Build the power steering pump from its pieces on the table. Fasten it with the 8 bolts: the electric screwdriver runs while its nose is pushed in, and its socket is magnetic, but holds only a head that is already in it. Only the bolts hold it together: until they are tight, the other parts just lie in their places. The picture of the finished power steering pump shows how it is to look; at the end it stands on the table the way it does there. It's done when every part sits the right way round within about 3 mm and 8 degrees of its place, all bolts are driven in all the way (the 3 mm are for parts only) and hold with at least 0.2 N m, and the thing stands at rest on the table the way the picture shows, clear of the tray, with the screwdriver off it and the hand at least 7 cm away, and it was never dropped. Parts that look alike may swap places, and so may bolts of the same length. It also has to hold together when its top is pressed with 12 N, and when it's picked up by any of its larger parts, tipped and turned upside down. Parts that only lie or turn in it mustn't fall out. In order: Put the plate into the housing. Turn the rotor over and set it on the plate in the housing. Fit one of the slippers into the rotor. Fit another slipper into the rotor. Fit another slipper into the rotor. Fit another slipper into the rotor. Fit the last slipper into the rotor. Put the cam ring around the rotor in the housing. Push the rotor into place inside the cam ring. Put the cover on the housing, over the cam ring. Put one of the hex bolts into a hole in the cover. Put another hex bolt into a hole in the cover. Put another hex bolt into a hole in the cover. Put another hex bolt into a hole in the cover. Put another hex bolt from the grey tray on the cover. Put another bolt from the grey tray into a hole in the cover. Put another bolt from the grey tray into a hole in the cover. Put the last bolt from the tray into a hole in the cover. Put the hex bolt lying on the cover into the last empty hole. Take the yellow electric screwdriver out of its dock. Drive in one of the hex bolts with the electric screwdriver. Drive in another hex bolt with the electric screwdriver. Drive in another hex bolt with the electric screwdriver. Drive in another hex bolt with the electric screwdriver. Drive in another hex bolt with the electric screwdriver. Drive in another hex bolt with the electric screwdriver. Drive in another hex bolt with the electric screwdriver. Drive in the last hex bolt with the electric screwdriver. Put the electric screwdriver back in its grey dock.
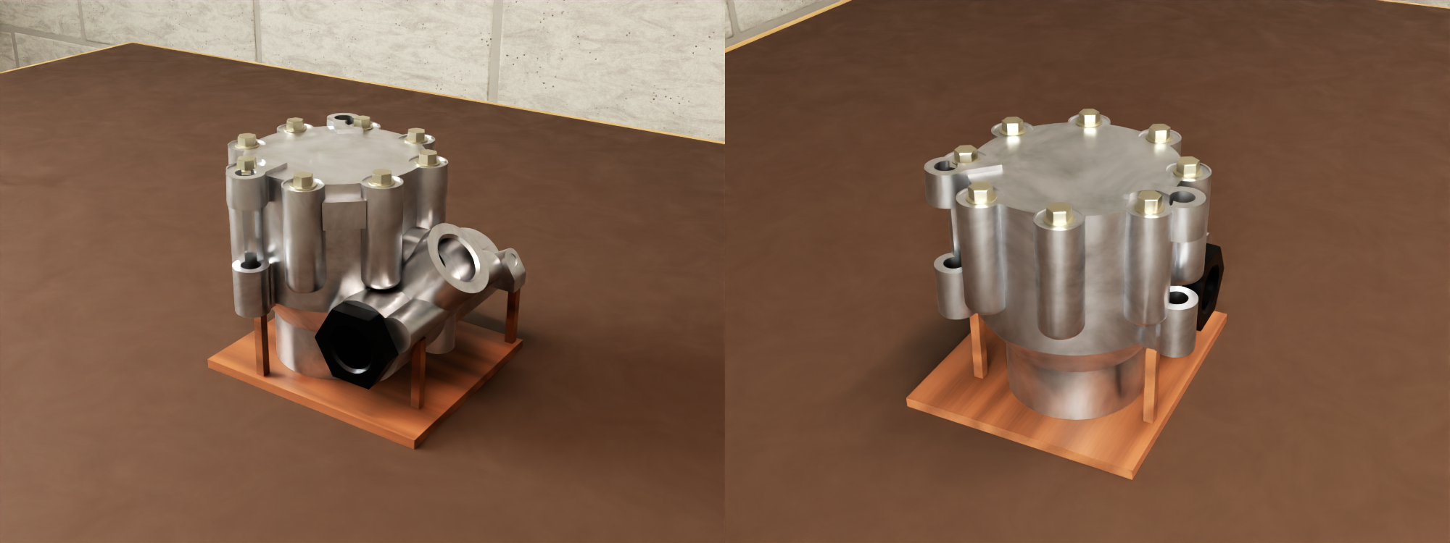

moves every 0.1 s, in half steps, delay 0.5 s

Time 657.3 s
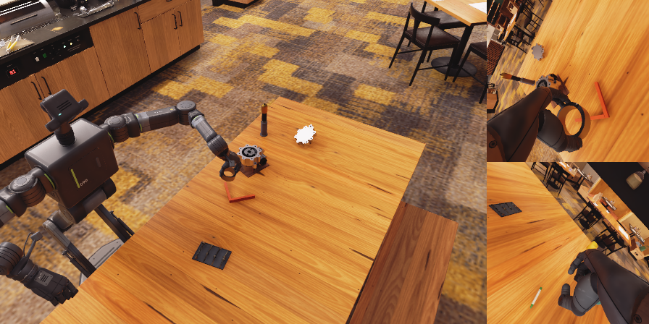C542 R355767394500600500598500478011t517529606i517565608m506544574r490540566l479539560e258742412 L479799569472596501425479437068t515496625i524413626m506413626r490457556l478458551e426748617

L542494592506460496500e506492490
L540494590506460496500t499483500
L540496590506462496500
L540498588504462496500
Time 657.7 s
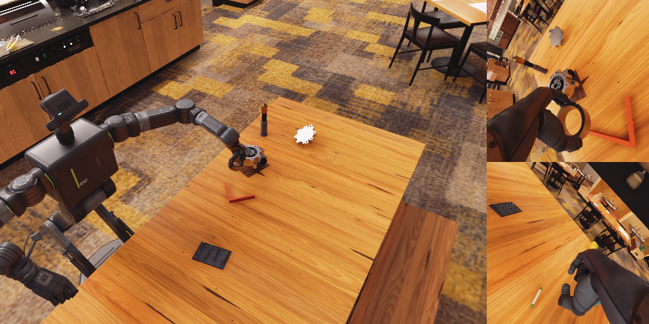C542 R355767394500600500598500478011t517529606i517565608m506544574r490540566l479539560e258742412 L488799587473596497446482418068t515496625i524413626m506413626r490457556l478458551e425748619

L538502582504466496500t500482500m500509499
L531508564504472496500
L518522537504484498500
L505530514
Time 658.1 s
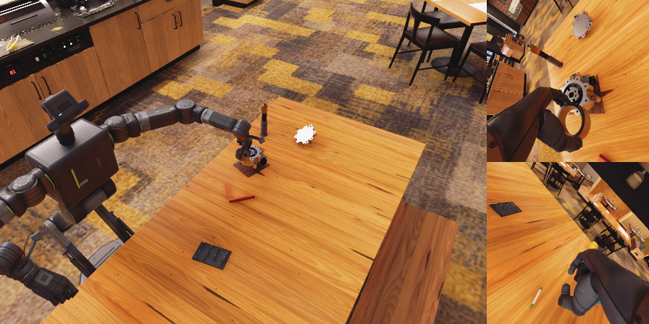C542 R355767394500600500598500478011t517529606i517565608m506544574r490540566l479539560e258743412 L497799605477597493470486406069t515496625i524413626m506413626r490457556l478458551e427747616

L500522502t501482500
L498506502
L498496500
hold
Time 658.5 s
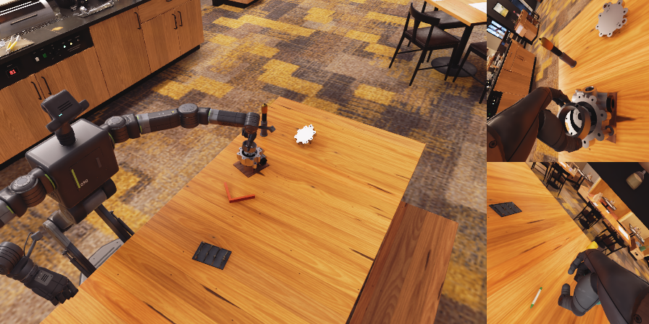C542 R355767394500600499598500478011t517529606i517565608m506544574r490540566l479539560e258743412 L504801620480597490491488401068t514496625i524413626m506413626r490457556l478458551e432748605

hold
hold
hold
hold
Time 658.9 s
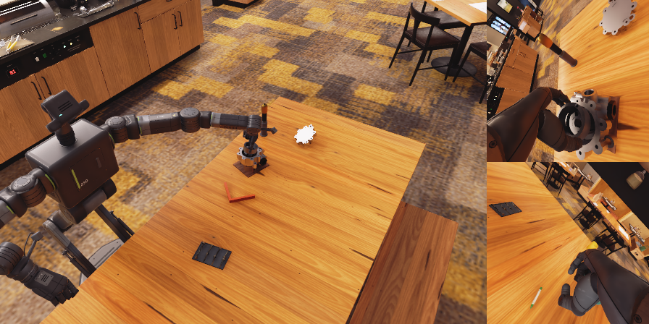C542 R355767394500600500598500478011t517529606i517565608m506544574r490540566l479539560e258743412 L504805621480598491492489401068t515496625i524413626m506413626r490457556l478458551e432750604

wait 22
Lt501482500
hold
hold
hold
hold
hold
hold
hold
hold
hold
hold
hold
hold
hold
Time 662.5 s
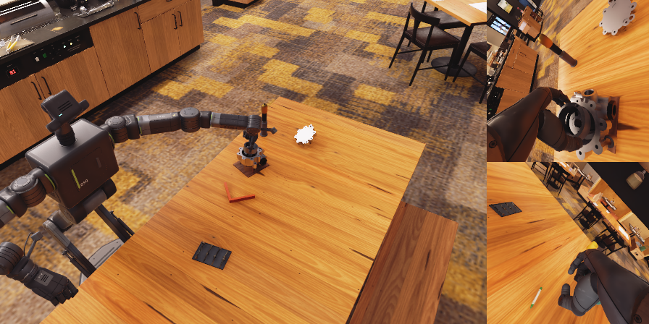C542 R355767394500600500598500478011t517529606i517565608m506544574r490540566l479539560e258743412 L504805621480598491492489401068t515496625i524413626m506413626r490457556l478458551e432750604

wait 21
Lt500482499
hold
hold
hold
hold
hold
hold
hold
hold
hold
hold
hold
hold
hold
hold
L498496500500498500500
L498498498502498500500
L498502496502498502500
L498504498502500502500
L498504500
L498504500
L498502500
L496500498500500498500
